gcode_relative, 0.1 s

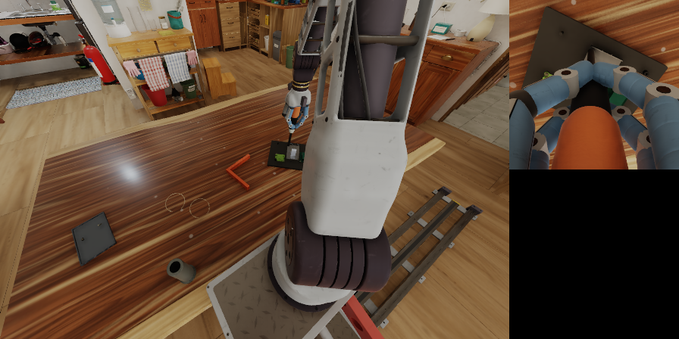R 712 -339 902, -2 -1 -100, -30 -95 2, 0, tips 20 -6 145, 18 5 145, -18 4 145, -18 -9 145. Base. Head -34 50. Camera 292 147 1331, 53 -36 -77, -56 -83 0

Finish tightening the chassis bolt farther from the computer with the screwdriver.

G91 G1 X0.2 Y-0.2 Z2.9 A0.0 B0.0 C0.0 S0.3
